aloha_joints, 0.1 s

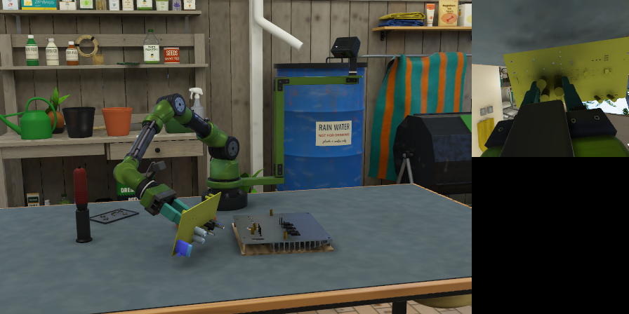R joints 50 53 14 77 27 85 29, 494 -190 105, 48 71 -51, -84 53 -5, 46. Camera 1863 -316 510, -97 19 -17, 19 98 -1
[0.876, 0.917, 0.245, 1.338, 0.475, 1.475, 0.506, 0.49]

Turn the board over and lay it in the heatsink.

[0.865, 0.890, 0.238, 1.328, 0.454, 1.499, 0.529, 0.39]
